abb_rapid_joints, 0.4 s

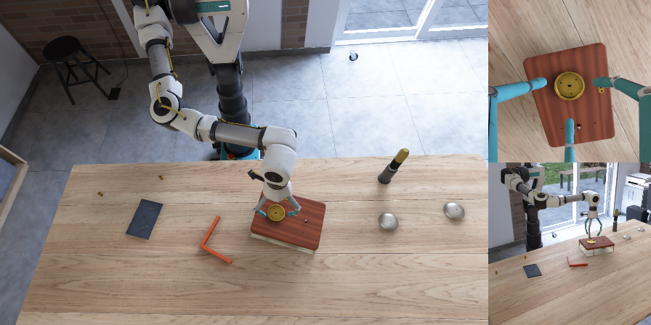R joints 72 -7 -78 67 67 -95 -50, 592 186 895, 0 0 -100, -53 85 0, 84, tips 0 -48 199, 42 24 199, -42 24 199. Torso joints 394. Base. Camera 937 162 1808, -49 -8 -86, -2 100 -9
MoveAbsJ [72.4,-7.4,-78.5,67.2,67.3,-95.0,-50.1], vmax, fine, tool0;
g_MoveTo 83.6;
Set_thumb [0.0,-48.3,199.3];
Set_index [41.7,24.5,199.1];
Set_middle [-41.5,23.8,199.1];
Set_torso [394.4];
Set_base [0.0,0.0,0.0];

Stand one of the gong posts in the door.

MoveAbsJ [72.5,-8.2,-78.7,65.8,67.3,-94.8,-50.6], vmax, fine, tool0;
g_MoveTo 84.1;
Set_thumb [0.0,-48.5,199.3];
Set_index [42.0,24.7,199.1];
Set_middle [-41.8,24.1,199.1];
Set_base [5.2,8.0,0.0];
